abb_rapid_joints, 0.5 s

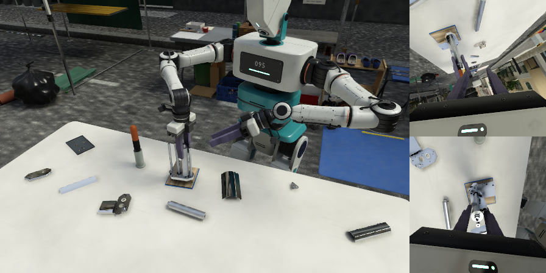R joints 91 24 -95 81 -89 85 139, 520 -106 159, 0 0 -100, -99 -14 0, 37. L joints 86 58 -93 126 -128 29 22, 507 46 289, 57 -69 -46, 82 52 24, 54. Torso joints 375. Base. Camera 1147 567 887, -61 -54 -58, -65 76 -2
T_ROB_R: MoveAbsJ [90.8,23.7,-95.1,81.3,-88.7,85.2,139.2], vmax, fine, tool0;
T_ROB_R: g_MoveTo 37.1;
T_ROB_L: MoveAbsJ [86.4,58.1,-92.6,125.9,-128.1,29.1,22.2], vmax, fine, tool0;
T_ROB_L: g_MoveTo 53.8;
Set_torso [374.7];
Set_base [0.0,0.0,0.0];

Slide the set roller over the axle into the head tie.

T_ROB_R: MoveAbsJ [96.8,23.4,-91.6,80.7,-84.1,92.0,139.0], vmax, fine, tool0;
T_ROB_L: MoveAbsJ [90.5,48.5,-101.9,101.3,-86.1,29.9,-19.9], vmax, fine, tool0;
